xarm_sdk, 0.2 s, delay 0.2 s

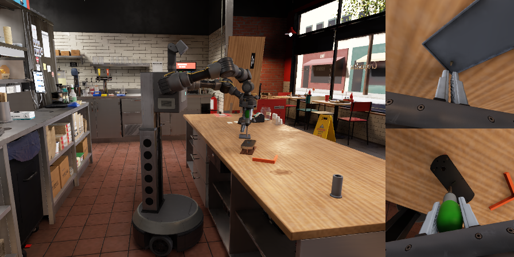R 587 -70 991, 2 3 -100, 79 -61 0, 35. L 583 413 801, -19 24 -95, -79 -62 0, 6. Base. Camera 447 -1906 1272, -13 97 -19, 99 13 0
right.set_servo_cartesian([587.3, -69.8, 991.2, -180.0, -2.1, 52.6])
right.set_gripper_position(269)
left.set_servo_cartesian([583.5, 413.4, 800.8, 179.8, 18.0, -51.8])
left.set_gripper_position(47)
base.move(0.0, 0.0, 0.0)

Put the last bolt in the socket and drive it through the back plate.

right.set_servo_cartesian([587.2, -70.0, 992.1, -180.0, -2.1, 52.6])
right.set_gripper_position(1)
left.set_servo_cartesian([583.9, 413.4, 797.8, 179.9, 17.9, -51.8])
left.set_gripper_position(62)
